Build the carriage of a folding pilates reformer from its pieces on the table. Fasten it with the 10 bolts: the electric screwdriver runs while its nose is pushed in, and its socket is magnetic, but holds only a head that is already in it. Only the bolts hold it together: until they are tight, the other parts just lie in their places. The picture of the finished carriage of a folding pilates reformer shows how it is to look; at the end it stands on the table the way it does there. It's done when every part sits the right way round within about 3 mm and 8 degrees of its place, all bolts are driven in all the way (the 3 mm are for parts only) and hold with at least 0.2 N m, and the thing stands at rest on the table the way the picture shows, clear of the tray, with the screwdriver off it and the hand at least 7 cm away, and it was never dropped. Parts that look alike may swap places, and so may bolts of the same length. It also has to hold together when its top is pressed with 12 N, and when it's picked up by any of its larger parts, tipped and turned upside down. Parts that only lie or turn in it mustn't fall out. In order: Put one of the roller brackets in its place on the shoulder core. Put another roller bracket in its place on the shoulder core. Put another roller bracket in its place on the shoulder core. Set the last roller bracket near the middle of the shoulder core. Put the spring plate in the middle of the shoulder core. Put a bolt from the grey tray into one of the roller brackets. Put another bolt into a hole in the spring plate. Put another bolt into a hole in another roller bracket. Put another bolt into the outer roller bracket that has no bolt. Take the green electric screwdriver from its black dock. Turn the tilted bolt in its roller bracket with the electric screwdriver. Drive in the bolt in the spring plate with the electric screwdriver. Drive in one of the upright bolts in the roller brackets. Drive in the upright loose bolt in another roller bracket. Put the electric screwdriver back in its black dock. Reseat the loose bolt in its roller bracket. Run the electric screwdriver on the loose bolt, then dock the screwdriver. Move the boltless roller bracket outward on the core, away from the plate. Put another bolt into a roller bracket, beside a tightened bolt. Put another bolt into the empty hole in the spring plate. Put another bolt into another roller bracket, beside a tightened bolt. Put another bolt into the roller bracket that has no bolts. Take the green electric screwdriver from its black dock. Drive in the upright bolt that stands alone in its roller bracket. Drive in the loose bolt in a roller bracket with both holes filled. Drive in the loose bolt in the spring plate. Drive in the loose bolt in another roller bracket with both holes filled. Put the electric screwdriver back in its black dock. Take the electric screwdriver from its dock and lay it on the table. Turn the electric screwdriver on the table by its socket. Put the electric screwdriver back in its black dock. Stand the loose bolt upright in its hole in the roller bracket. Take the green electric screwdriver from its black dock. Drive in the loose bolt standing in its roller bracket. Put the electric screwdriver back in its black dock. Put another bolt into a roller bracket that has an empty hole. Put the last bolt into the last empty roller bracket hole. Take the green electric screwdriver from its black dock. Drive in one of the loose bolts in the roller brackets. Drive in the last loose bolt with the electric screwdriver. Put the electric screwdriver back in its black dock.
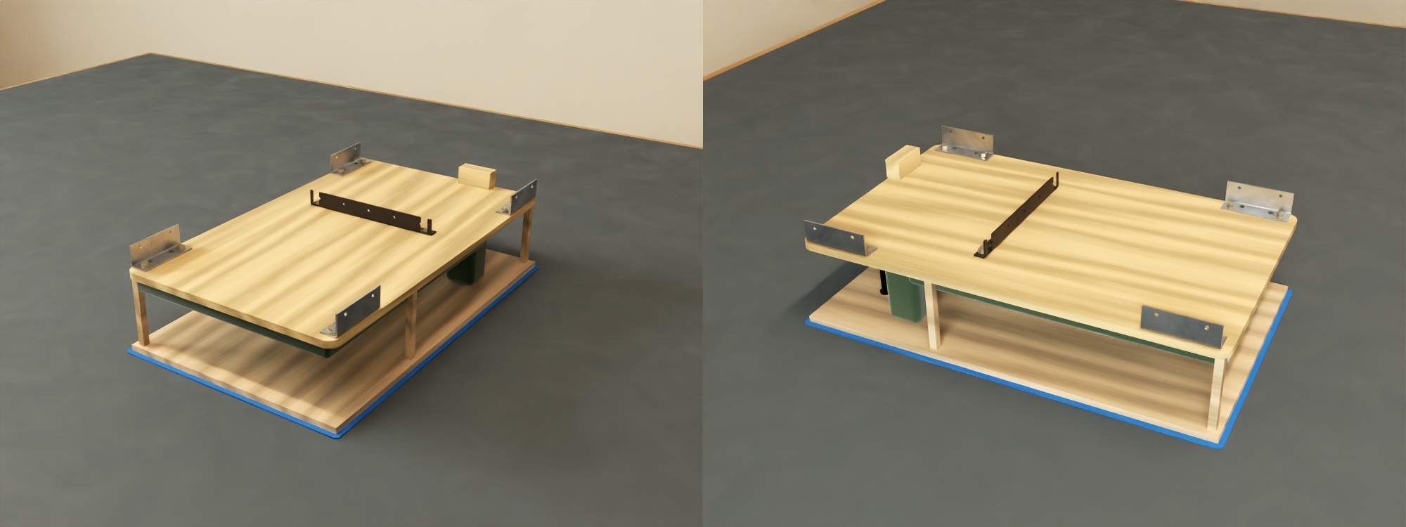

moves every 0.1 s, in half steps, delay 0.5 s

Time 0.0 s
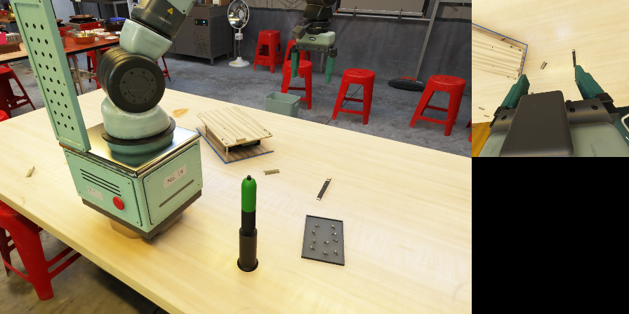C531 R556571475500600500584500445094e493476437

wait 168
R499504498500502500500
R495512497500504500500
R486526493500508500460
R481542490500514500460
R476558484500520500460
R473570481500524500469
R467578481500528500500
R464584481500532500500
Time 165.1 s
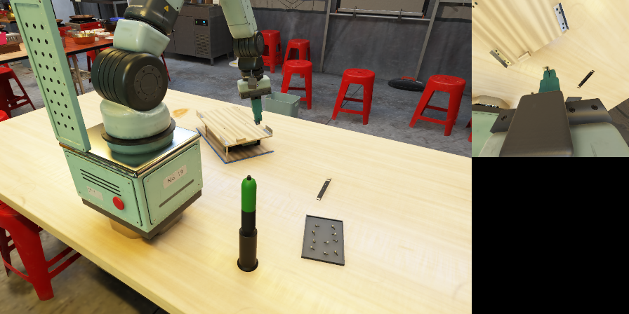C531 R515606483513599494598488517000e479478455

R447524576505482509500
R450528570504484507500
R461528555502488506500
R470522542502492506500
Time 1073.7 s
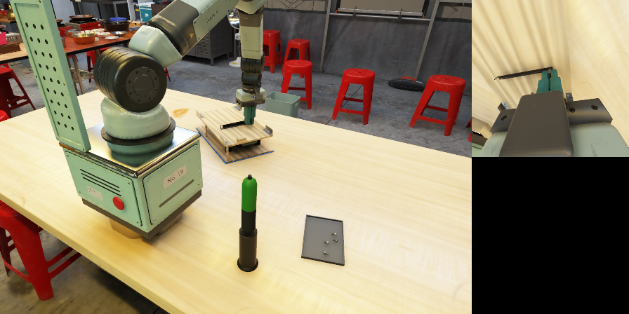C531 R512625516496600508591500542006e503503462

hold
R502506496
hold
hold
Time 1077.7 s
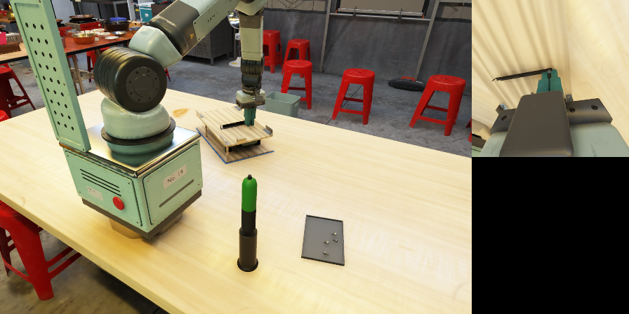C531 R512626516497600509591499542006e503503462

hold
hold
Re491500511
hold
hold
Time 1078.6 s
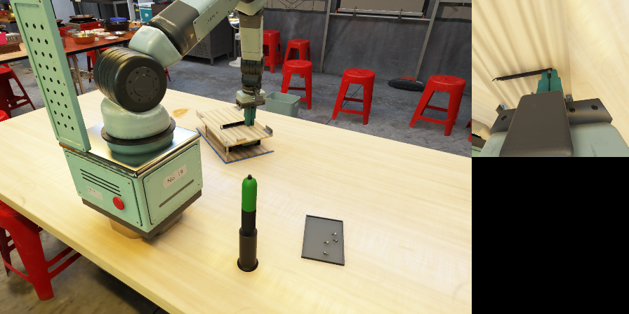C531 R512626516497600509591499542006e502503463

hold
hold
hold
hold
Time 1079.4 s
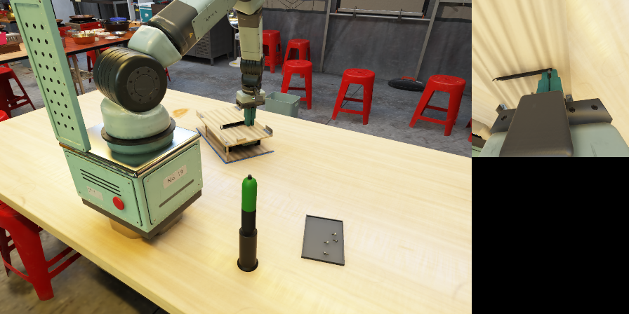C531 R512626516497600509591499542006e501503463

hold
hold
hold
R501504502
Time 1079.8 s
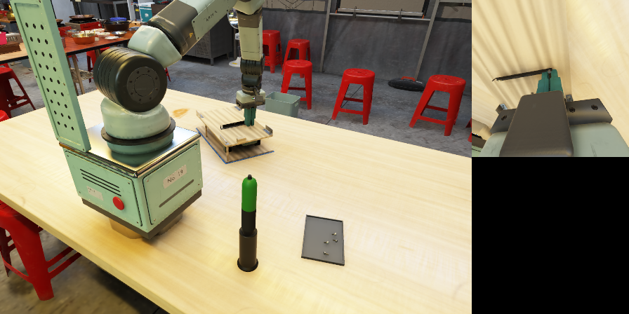C531 R512626516497600508591500542006e502503463

R501502502500500500504
R501500502
R502496499500500500522
R504486499
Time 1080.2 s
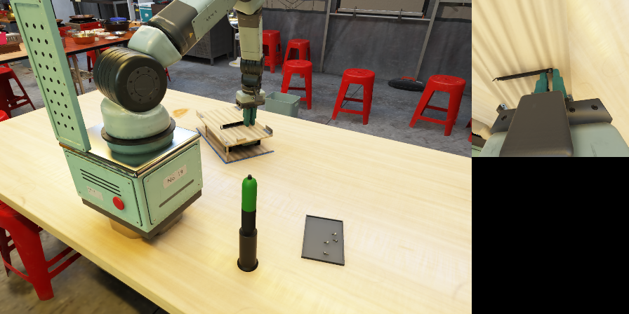C531 R512626516497600508591500542012e501503463

R504478499
R502476499
R500480497
R499488498
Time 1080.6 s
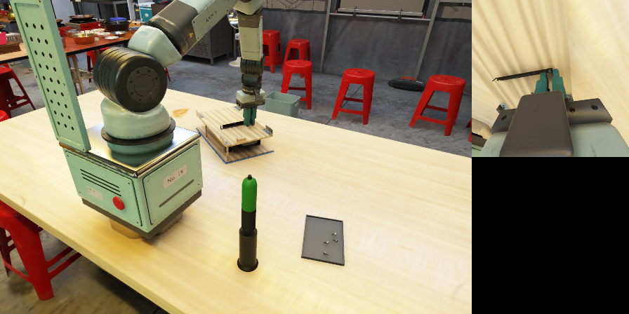C531 R512626516496600508591500542023e502503463

hold
hold
hold
hold
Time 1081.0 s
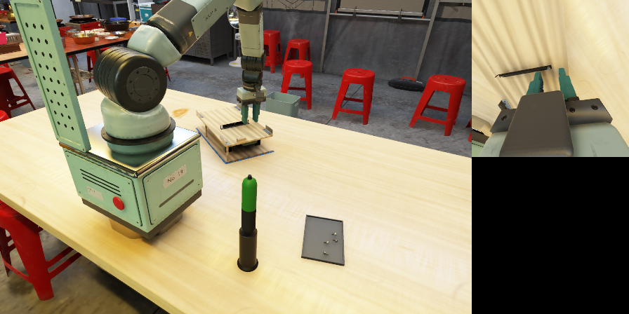C531 R513622516496600508591500542034e501500461

hold
hold
hold
hold
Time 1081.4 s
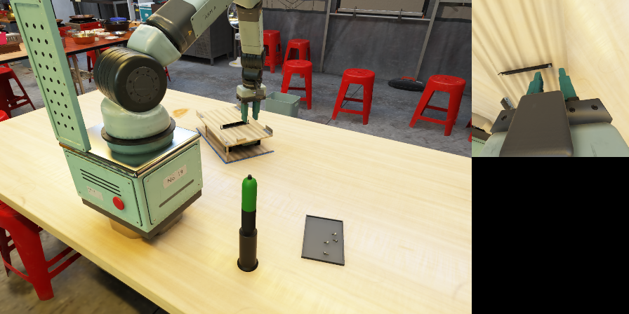C531 R513621515496600508591500542034e501499461

hold
hold
hold
hold
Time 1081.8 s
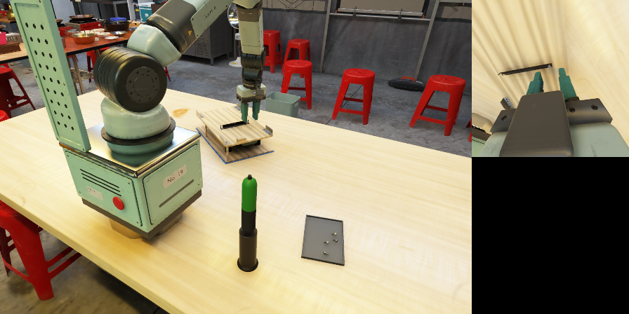C531 R513621515496600508591500542034e501499461

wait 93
R502496499
R502490496500500500488
R502484487500504500500
R503480476500510500500
R504480459498518501500
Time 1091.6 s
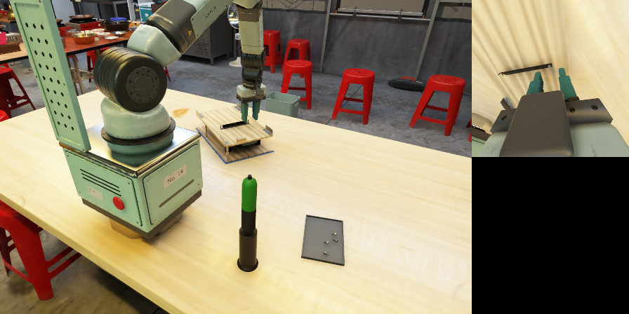C531 R513621515496600508591500542034e501499461

R507480444498524501500
R508484427497530503500
R509486416497536503500
R509490410497538503500
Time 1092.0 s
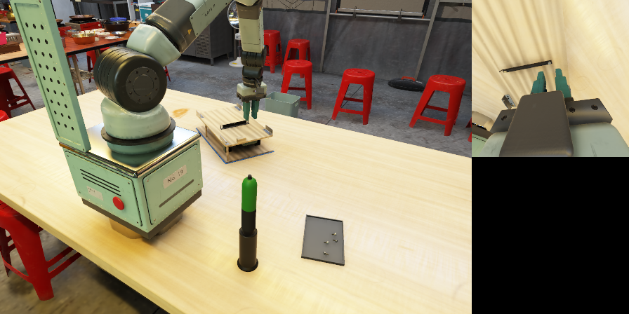C531 R513618513497600508592500539022e500496459

R509490410497538503500
R510490411497538503500
R515488407497540503500
R513492412497538503500
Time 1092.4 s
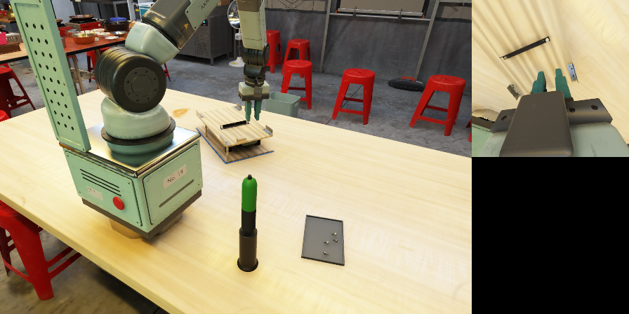C531 R515615499497600507598502519022e499489451

R512494410497538503500
R512498410497538503500
R513500409498538501500
R516500406497538500500
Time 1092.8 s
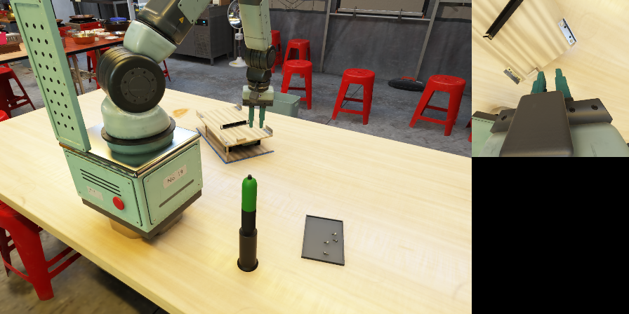C531 R517612480497600507599503490022e498482442

R518498408496538501500
R520502408497538503500
R520506413498538501500
R520506413498538501500
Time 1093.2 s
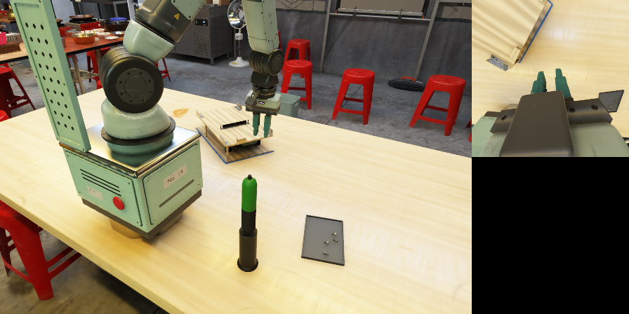C531 R520612461498600506593504463022e499479433

R522502412496538501500
R522500407496540501500
R523502408498538501500
R525506410498538501500
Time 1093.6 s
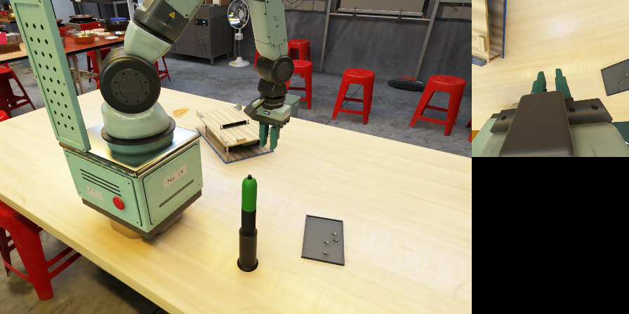C531 R524612442498600505579504439022e501477423

R527510415497538500500
R532518419497540500500
R534526423497540500500
R538532425497538500500
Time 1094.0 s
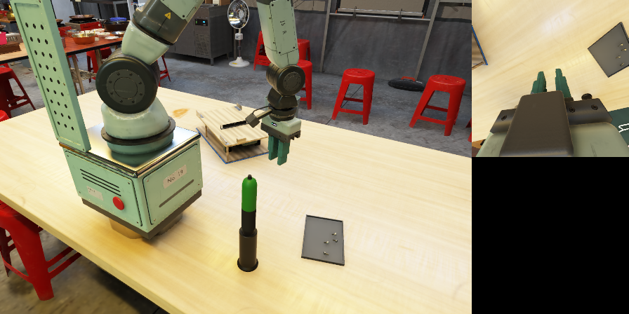C531 R529612423499600504559504419022e503477412

R539532426497538500500
R538534427497538500500
R536534426499538498500
R533536426499538498500
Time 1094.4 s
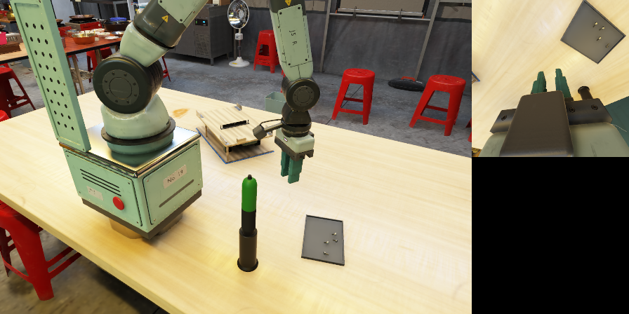C531 R535616406499600503534503406022e507481404

R535538424499538498500
R533540434497534500500
R528538447497530500500
R520536459499522498500
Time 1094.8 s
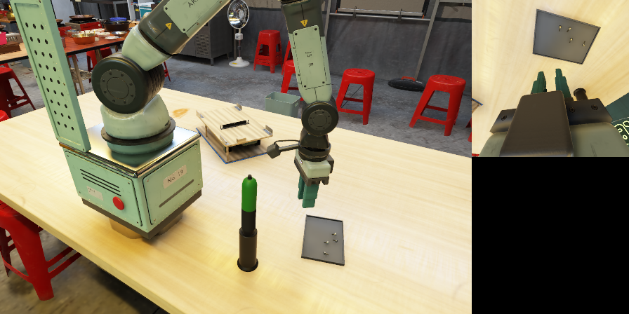C531 R543623391499600501507501400022e514489396

R515532468499514498500
R510526481500508500500
R506518492500504500500
hold
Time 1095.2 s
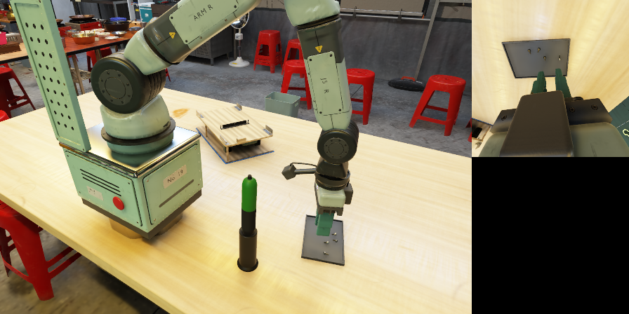C531 R550631377500600500482500402022e519498389

hold
hold
hold
hold
